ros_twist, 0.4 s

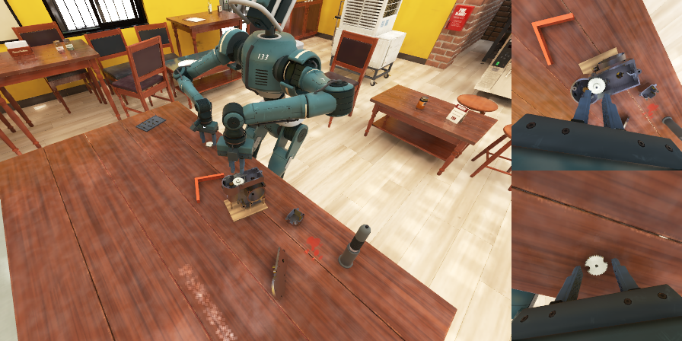R 335 -113 26, 0 0 -100, 50 -87 0, 54. L 470 312 215, 0 0 -100, -62 78 0, 21. Base. Camera 806 777 766, -48 -53 -70, -74 67 1

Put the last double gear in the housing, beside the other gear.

right_twist: {linear: {x: 0.002, y: 0.001, z: -0.019}, angular: {x: 0.00, y: 0.00, z: 0.00}}
right_gripper: {position: 0.054}
left_twist: {linear: {x: 0.000, y: 0.000, z: 0.000}, angular: {x: 0.00, y: 0.00, z: 0.00}}
left_gripper: {position: 0.021}
cmd_vel: {linear: {x: 0.000, y: 0.000}, angular: {z: 0.000}}
